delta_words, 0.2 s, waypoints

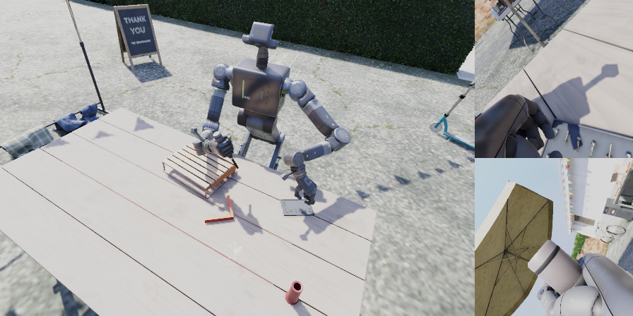R 24 623 868, 85 -51 8, 2 -11 -99, 0, tips 36 65 102, 20 35 72, 5 34 72, -9 29 68, -21 28 67. L 357 898 759, 0 100 0, -76 -1 65, 7, tips 17 -31 106, 18 -63 108, 7 -44 74, -10 -41 66, -21 -39 59. Base. Camera 948, 3 65 76, 100 -5 0

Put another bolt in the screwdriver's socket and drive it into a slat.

R right 5 up 2 away 1 tipnear 1 cw 1t497509495i503510482m499508481r498514483l500511480 L right 0 close 1t500500501i500500500m500500500r500500499l500500500 B500500500
